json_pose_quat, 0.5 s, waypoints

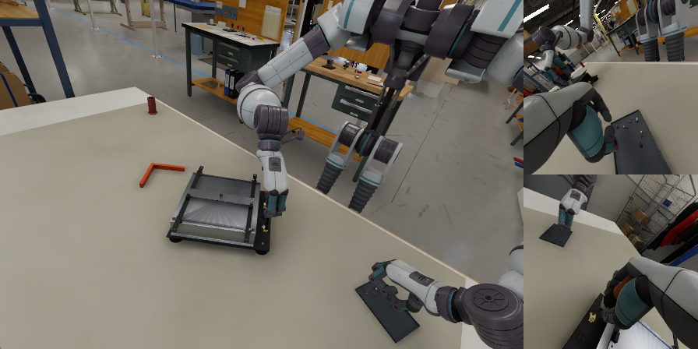R 599 -74 137, 1 1 -100, 70 71 1, 22, tips 21 34 153, 34 78 154, 8 74 154. L 562 290 57, -5 -15 -99, 33 93 -16, 1, tips 24 -43 133, 27 -75 135, 8 -54 93. Base. Camera 1074 167 652, -68 -42 -60, -61 78 15
{"right": {"position": [0.599, -0.074, 0.137], "rotation": [0.003, 0.381, 0.925, 0.004], "gripper": 0.022, "thumb": [0.021, 0.034, 0.153], "index": [0.034, 0.078, 0.154], "middle": [0.008, 0.074, 0.154]}, "left": {"position": [0.562, 0.290, 0.057], "rotation": [0.013, -0.168, -0.983, 0.079], "gripper": 0.001, "thumb": [0.024, -0.043, 0.133], "index": [0.027, -0.075, 0.135], "middle": [0.008, -0.054, 0.093]}, "base": [0.000, 0.000, 0.000]}

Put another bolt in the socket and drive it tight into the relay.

{"right": {"position": [0.601, -0.071, 0.136], "rotation": [0.002, 0.381, 0.925, 0.005], "gripper": 0.007, "thumb": [0.024, 0.059, 0.146], "index": [0.031, 0.065, 0.150], "middle": [0.008, 0.066, 0.150]}, "left": {"position": [0.561, 0.290, 0.056], "gripper": 0.002, "thumb": [0.025, -0.043, 0.133], "middle": [0.009, -0.054, 0.093]}}
